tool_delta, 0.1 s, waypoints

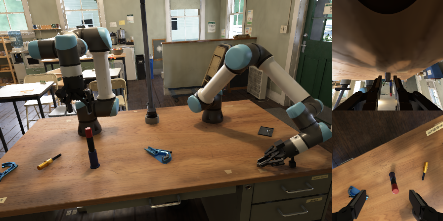R -374 329 876, 0 100 -1, -96 1 29, 85. L 431 631 901, -81 58 10, -12 0 -99, 25. Camera 659, -2 37 93, 100 4 0

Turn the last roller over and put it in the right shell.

R500500500500500500500 L502500504500500500500
